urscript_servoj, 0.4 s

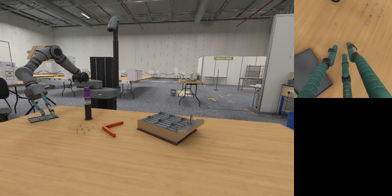R joints 16 -5 43 93 21 67 -41, 615 36 803, 1 54 -84, 24 82 52, 34. Torso joints 632. Base. Camera 1300 749 1086, -96 -18 -19, -19 98 2
servoj([0.2752, -0.0799, 0.7470, 1.6287, 0.3590, 1.1665, -0.7177])
rq_move(188)
set_torso([0.632])
set_base([0.000, 0.000, 0.0000])

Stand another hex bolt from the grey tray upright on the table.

servoj([0.2014, -0.0487, 0.6121, 1.7212, 0.0630, 1.0233, -0.3229])
